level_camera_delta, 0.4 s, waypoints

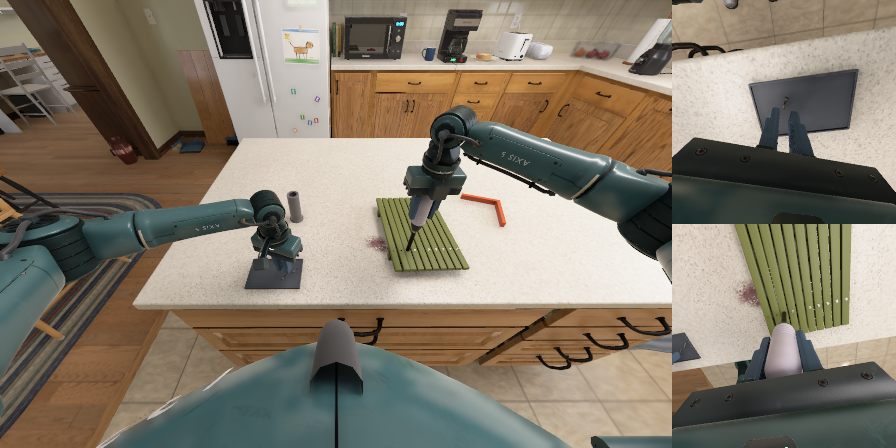R 208 367 406, 0 100 2, 100 0 4, 33. L -141 509 346, 0 100 0, -94 0 35, 14. Base. Head 0 45. Camera 548, 0 71 71, 100 0 0

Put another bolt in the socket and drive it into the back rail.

R500506500500500501467 L500500500 B500500500 E499500
